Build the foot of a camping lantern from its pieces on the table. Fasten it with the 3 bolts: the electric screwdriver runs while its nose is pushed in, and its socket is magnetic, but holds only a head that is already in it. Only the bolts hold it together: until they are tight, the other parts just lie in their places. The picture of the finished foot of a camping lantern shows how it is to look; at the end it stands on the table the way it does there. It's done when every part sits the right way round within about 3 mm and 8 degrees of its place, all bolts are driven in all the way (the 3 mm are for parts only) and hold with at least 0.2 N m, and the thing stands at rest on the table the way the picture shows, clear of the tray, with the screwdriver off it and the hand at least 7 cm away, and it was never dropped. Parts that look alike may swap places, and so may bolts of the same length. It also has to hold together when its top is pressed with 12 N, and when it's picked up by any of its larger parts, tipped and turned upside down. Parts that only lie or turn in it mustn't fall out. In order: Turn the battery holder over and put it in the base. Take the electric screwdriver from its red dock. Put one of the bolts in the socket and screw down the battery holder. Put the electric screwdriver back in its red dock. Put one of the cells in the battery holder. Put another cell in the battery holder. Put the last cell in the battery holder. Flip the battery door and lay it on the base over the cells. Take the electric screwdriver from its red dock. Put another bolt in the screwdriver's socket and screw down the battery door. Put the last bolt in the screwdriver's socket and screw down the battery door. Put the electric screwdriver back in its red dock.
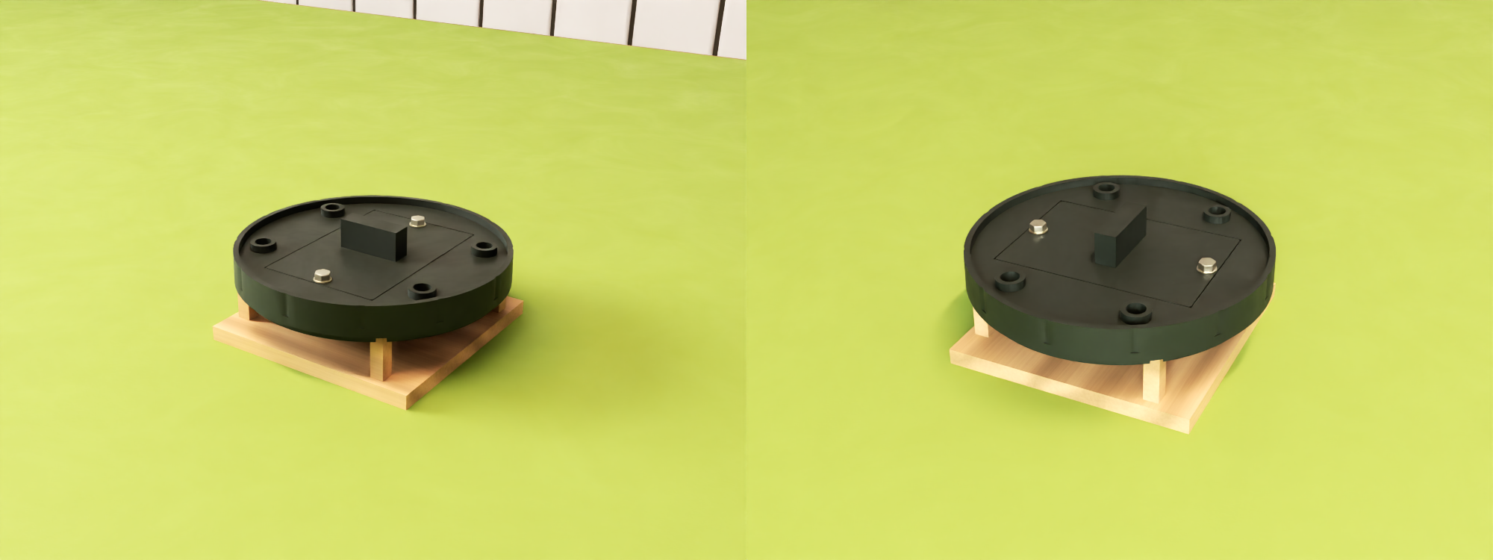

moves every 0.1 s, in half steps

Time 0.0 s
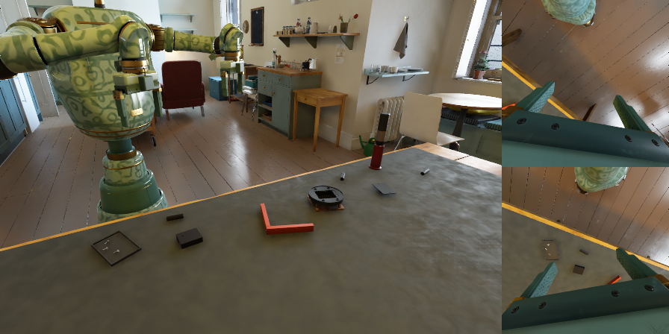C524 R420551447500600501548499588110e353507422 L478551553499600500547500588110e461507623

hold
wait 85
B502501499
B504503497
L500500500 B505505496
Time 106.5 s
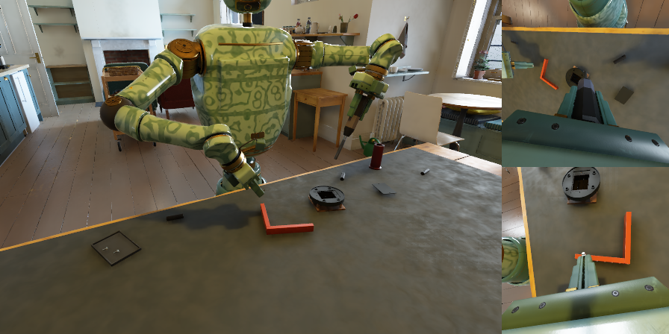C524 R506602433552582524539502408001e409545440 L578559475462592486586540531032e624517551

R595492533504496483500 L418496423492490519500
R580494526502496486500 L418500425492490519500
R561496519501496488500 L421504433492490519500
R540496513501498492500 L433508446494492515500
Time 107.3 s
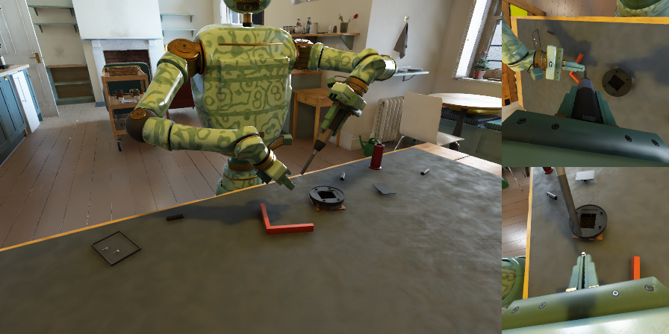C524 R526601440561574528543499410001e423552438 L552563452448582476573558536032e617525528

L494506497
L498502500
hold
hold
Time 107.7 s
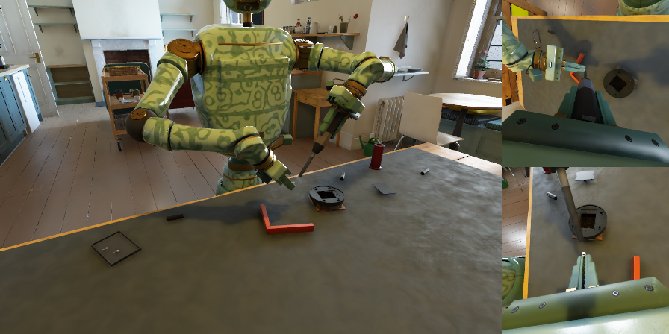C524 R526601440561574528543499410001e423552438 L552564451447581475573558536032e616526528

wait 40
L498498500
L496500499
L492504499
L490504501
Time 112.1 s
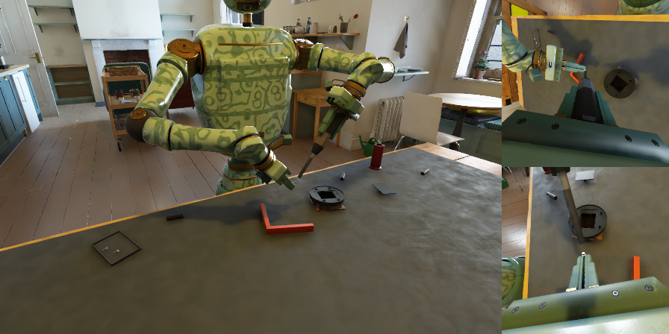C524 R526601440561574528543499410001e423552438 L551565451447581475573558536032e616526527

L490504501
L492502501
L494502499
L494502499
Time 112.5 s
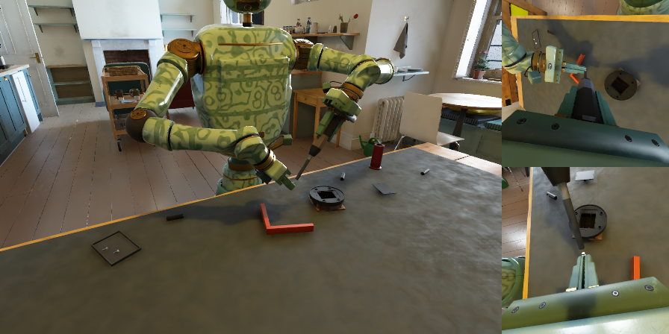C524 R526601440561574528543499410001e423552438 L549566451447581475573558536032e616527526

R498496500 L494502499
L494502499
L496502500
L496502500
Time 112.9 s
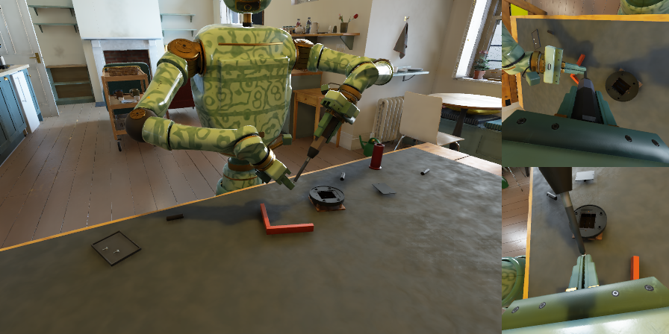C524 R526600440561574528543499410001e422552438 L548568450447581475573558536032e615528525

L496502500
L496502499
L496502499
R500496502 L500496502
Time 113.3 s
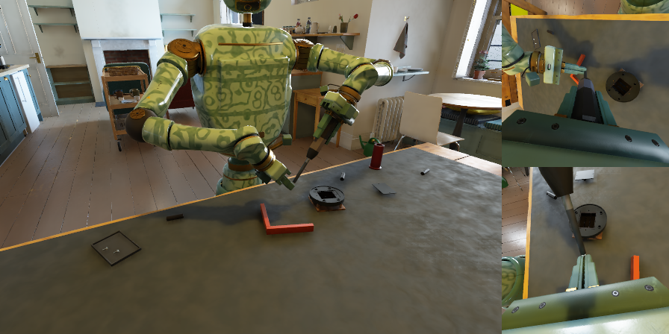C524 R526601440561575528543499410001e422552438 L547568450447581475573558536032e615528525

hold
hold
hold
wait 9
L500498500
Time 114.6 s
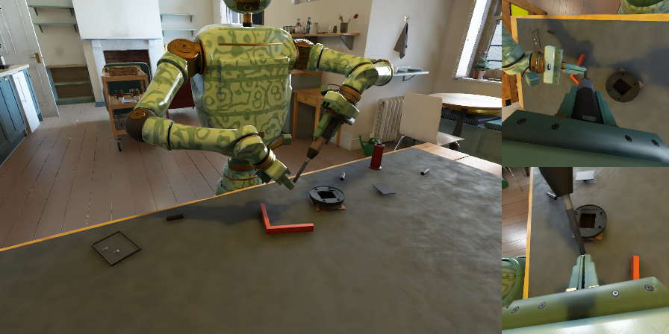C524 R526600440561574528543499410001e422552438 L548568450447581475573558535032e615528525

L500500500502498500500
L500500502508486503500
L500500504517474506500
R498498500 L500498504521470507500
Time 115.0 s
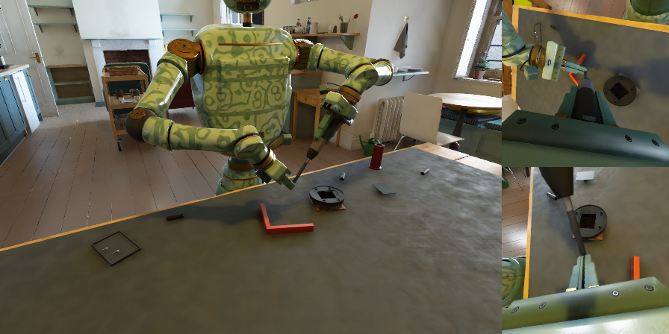C524 R526600440561574528543499410001e422552438 L548568450447581475567558546032e615527525

L498496502521468507500
L498496502521468509500
L498496502521470509500
L500498502521470509500
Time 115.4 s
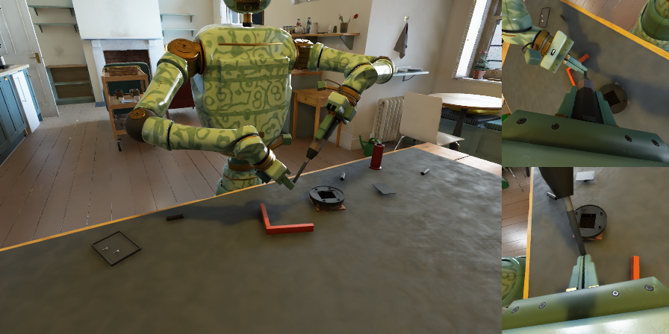C524 R526600440561574528543499410001e422552438 L547568450447581475547553571032e615525525

L500498502519472508500
L500498502504494501500
L500498502489520493500
L500498502483530490500
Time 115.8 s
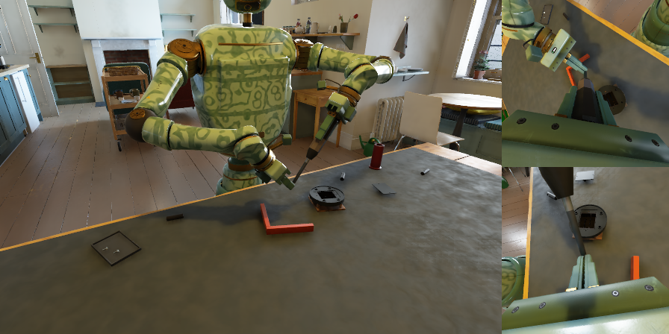C524 R526600440561574528543499410001e422552438 L547568450447581475548553570032e615525525

L500498502481532490500
L500498502480532488500
L500498502480532488500
L500498500481532490500
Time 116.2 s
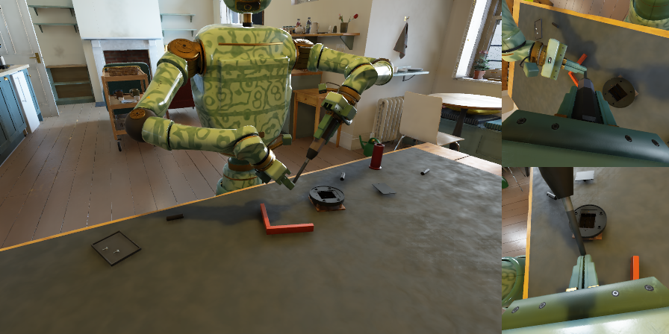C524 R526600440561574528543499410001e422552438 L547568450447581475566558548032e615527525

L500500500481532490500
L500498500480532488500
L498498502480532488500
L500498502480530488500
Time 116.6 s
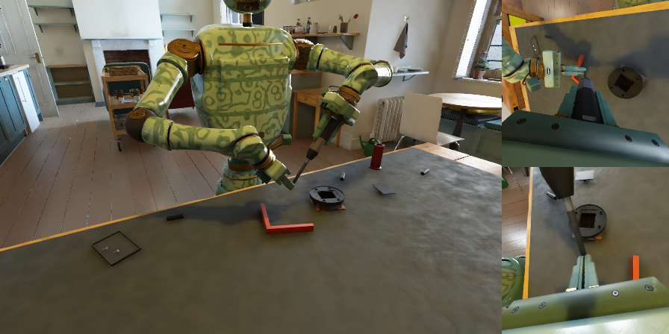C524 R526600440561574528543499410001e422552438 L547568449447581475579557522032e614529525

L500498502481530490500
L500498502481532490500
L500498500480532488500
L500498500481532490500
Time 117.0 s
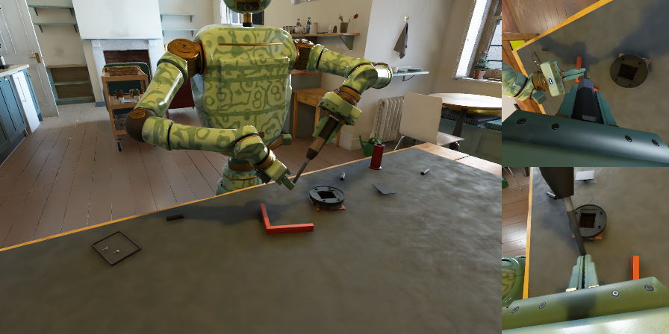C524 R526600440561574528543499410001e422552438 L547568449448582476585553494032e614531525

L500500502483528492500
L498500502491512495500
L498500500504494500500
L498500500510486503500
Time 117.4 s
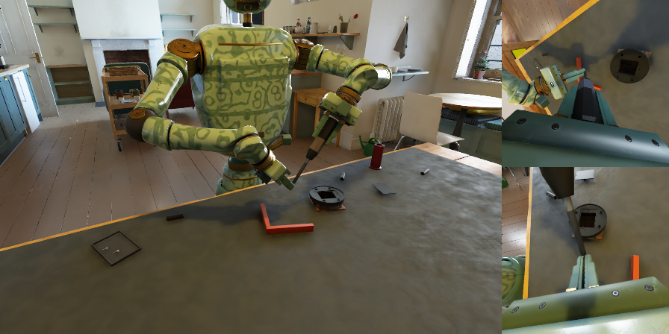C524 R526601440561574528543499410001e422552438 L547568449448582476585551488032e614532525

L498500500509484505500
L500500502506490503500
hold
L498500500
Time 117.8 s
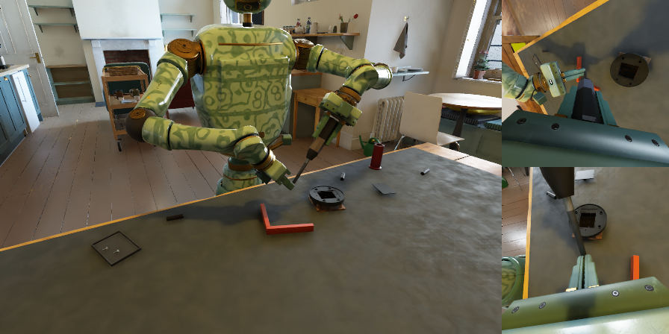C524 R526601440561574528543499410001e422552438 L547569449447581476584553494032e614531525

L498500500500500498500
hold
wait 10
L500498502
L502496502
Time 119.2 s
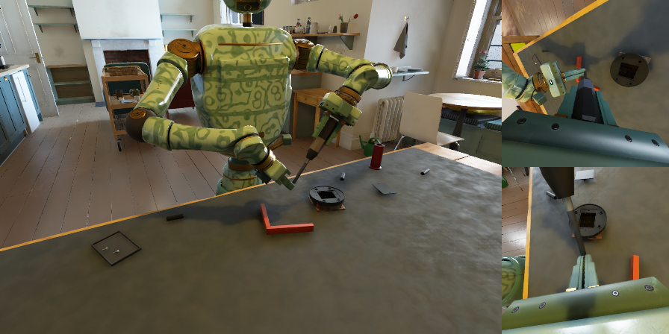C524 R526601440561574528543499410001e422552438 L547568449447582476585553494032e614531525

hold
L500500500
L500502500494508497500
L500502502485522492500
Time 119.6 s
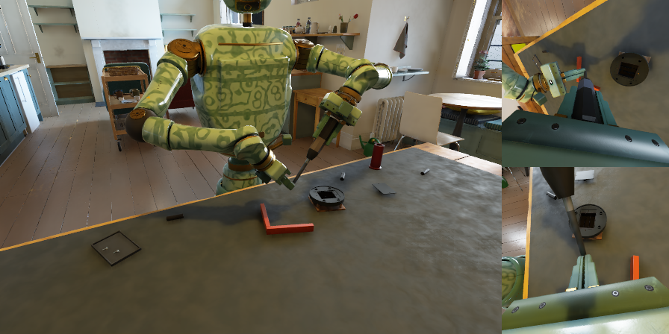C524 R526601440561574528543499410001e422552438 L547569449447581476585553491032e614531525

L500500502480530488500
L498500502480532488500
L498500500480532488500
L498498500480530488500
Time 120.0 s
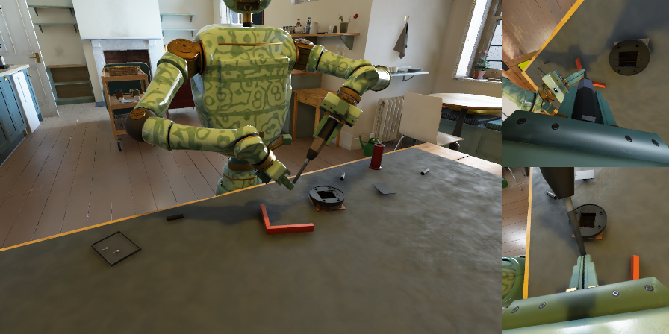C524 R526601440561574528543499410001e422552438 L547569449447581476583543464032e613533525

L498498498480530488500
L500500498480530488500
L500500500491514495500
L500500502508488503500
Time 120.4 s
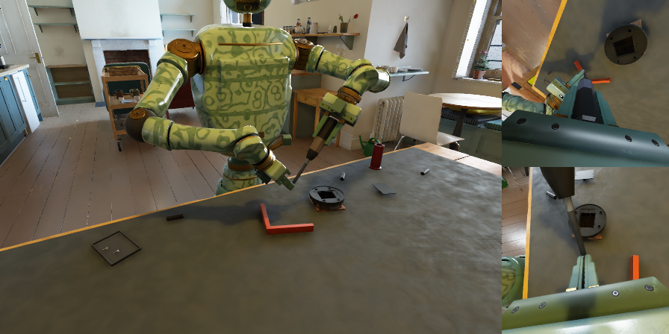C524 R526601440561574528543499410001e422552438 L547568449448582476577533445032e613535525

L500500502517472506500
L498500502519468508500
L498500502521468507500
L498500502521468507500
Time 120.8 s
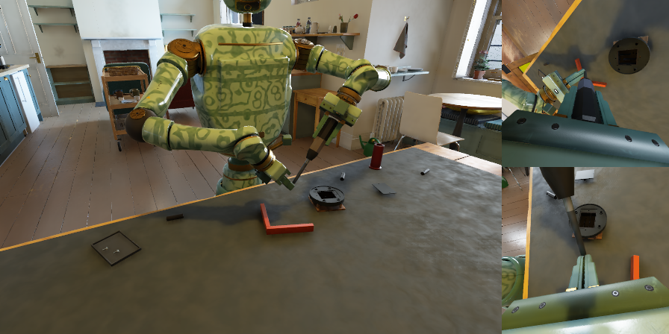C524 R526601440561574528543499410001e422552438 L547569449447582476584544468032e613533525

L500498502521468509500
L500498502521468509500
L498498502519468508500
L498498502519468508500
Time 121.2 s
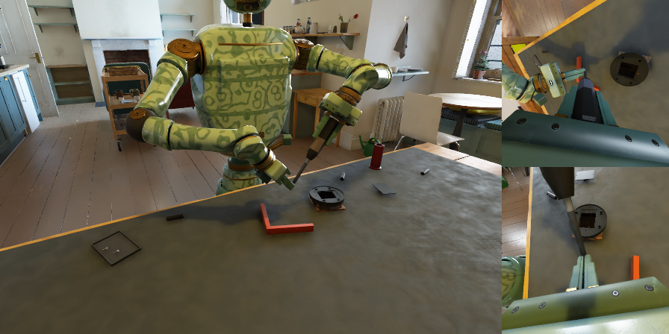C524 R526601440561574528543499410001e422552438 L547569449447581475584553496032e614531525

L498498502521468509500
L500500502521468509500
L500500502519470508500
L498500500519470508500
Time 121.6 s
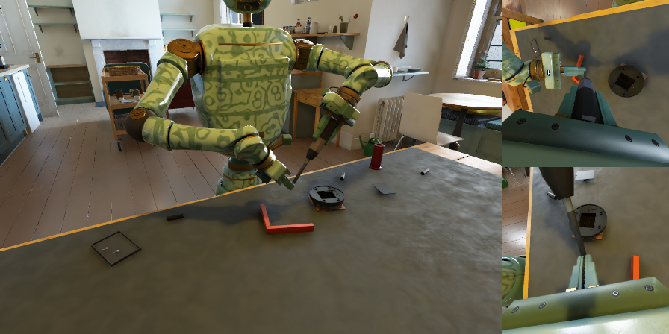C524 R526601440561574528543499410001e422552438 L547569450447581475578558524032e615529525

L498498500521470507500
L500498502521470509500
L500500502
L498500502500500498500
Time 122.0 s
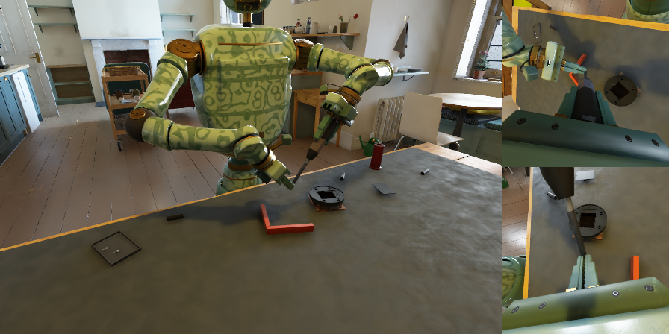C524 R526601440561574528543499410001e422552438 L547569450447581475567558545032e615528525

L498500502493512495500
L498500502491516493500
L498502502493512495500
hold
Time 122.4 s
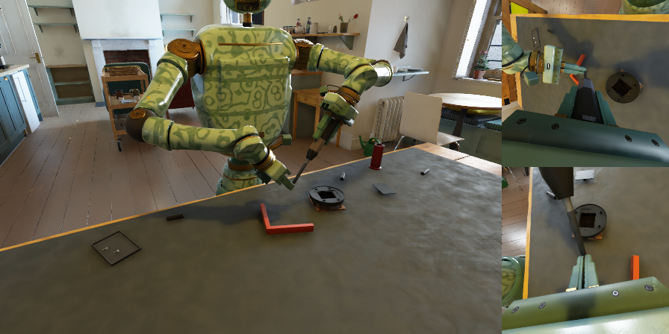C524 R526601440561574528543499410001e422552438 L547569450447581475573558536032e615528525

hold
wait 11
L500498502
L500494502
L500492500
